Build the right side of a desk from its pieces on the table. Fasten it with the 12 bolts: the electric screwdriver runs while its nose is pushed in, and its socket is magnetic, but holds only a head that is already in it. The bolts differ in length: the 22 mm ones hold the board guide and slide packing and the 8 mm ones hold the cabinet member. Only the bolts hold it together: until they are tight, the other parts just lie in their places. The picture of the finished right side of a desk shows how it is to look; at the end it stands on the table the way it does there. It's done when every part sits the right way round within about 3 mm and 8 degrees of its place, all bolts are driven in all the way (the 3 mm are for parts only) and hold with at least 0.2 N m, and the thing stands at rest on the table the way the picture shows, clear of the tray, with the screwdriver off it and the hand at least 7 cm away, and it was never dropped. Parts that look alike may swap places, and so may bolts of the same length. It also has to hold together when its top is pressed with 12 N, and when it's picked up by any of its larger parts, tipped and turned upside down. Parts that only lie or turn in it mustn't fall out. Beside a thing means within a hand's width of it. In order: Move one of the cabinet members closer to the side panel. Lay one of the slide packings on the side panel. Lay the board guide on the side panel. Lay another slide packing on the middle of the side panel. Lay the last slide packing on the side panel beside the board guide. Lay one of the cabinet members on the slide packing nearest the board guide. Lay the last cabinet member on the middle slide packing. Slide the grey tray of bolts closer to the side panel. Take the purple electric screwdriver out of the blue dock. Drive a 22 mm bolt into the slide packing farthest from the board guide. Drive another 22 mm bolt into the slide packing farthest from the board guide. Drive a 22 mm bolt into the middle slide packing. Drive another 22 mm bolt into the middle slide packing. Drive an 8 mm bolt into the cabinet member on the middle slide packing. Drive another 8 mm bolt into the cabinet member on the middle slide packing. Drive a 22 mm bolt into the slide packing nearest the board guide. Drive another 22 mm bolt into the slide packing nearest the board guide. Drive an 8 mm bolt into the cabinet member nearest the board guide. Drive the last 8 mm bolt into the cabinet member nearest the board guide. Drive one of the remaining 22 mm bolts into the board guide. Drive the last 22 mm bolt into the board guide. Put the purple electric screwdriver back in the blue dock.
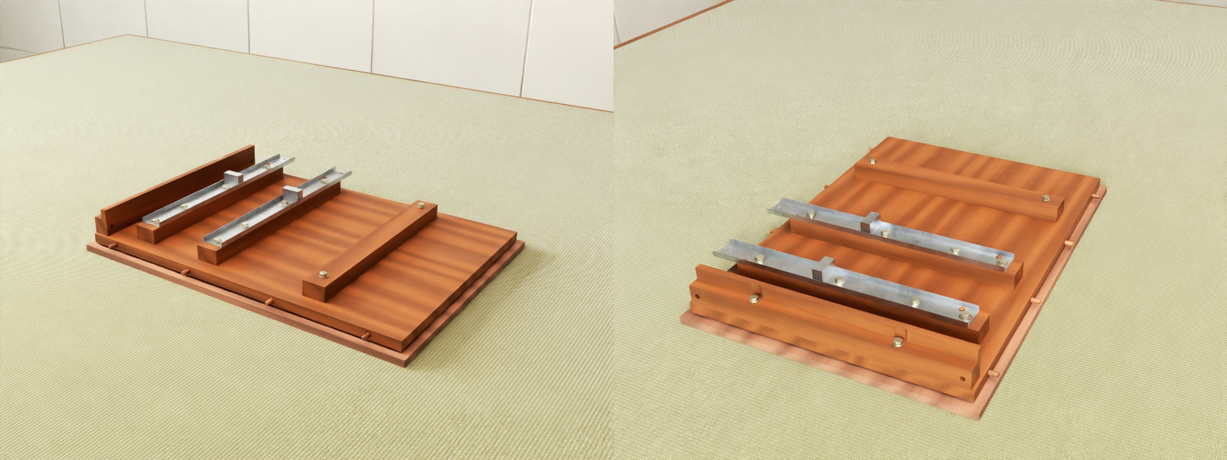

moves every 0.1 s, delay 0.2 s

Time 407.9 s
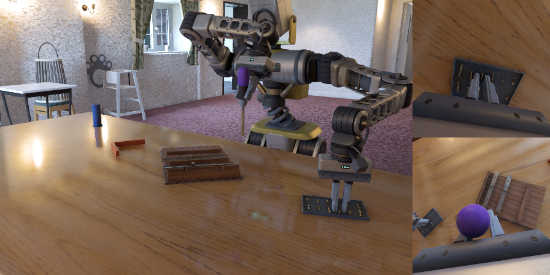C515 R528540513462587467434500575029e491485574 L581597442500600500403500525011e632533493

hold
hold
L500501500
hold
hold
hold
L500502500
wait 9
L500502500500500500489
hold
hold
hold
hold
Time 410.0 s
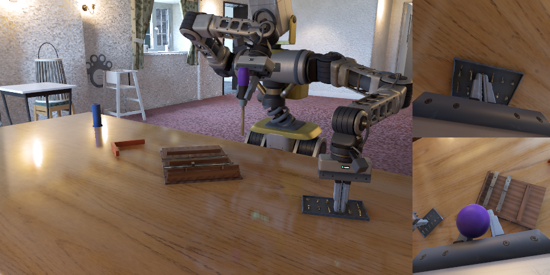C515 R528540513462587467434500575029e491485574 L581597442500600500403500525002e632533492

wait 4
L500500500
L500497501
L499492501500498500500
L498488502500495500500
L496487503500489500500
L494488504500482500500
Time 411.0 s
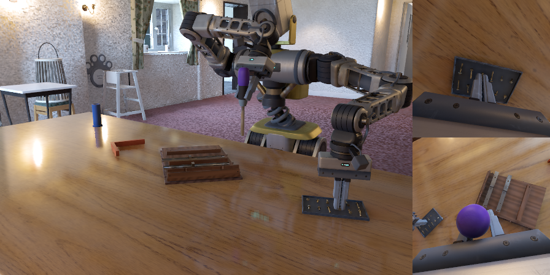C515 R528540513462587467434500575029e491485574 L581594442500600500402500522002e632532492

L492491506500475500500
L490495508501469501500
L489497509501465501500
L488498510501464500500e498498499
L488498511501464500500
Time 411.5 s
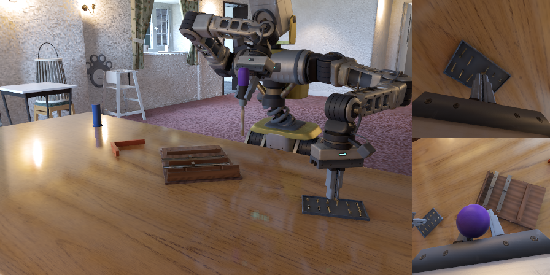C515 R528540513462587467434500575029e491485574 L576590446499600500404499472002e632531492

L488497510502465501500
L489497509502464501500
L489498509503464501500
L489498510503464501500
L488498510503464500500
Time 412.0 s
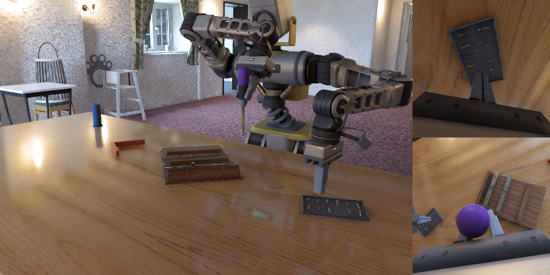C515 R528540513462587467434500575029e491486574 L569588451497600503443500418002e630531492

L488498510504465500500
L488498510504465501500e497498500
L489498510505464501500
L488498510505464501500
L489498511506465501500
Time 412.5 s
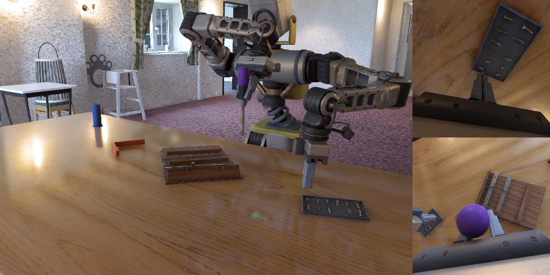C515 R528540513462586467434500575029e491484574 L563587457492599506507507400002e628532492

L490496512507465501500
L490496512508465501500
L490497512509465501500
L489497513511466501500e502500500
L489497514512466501500
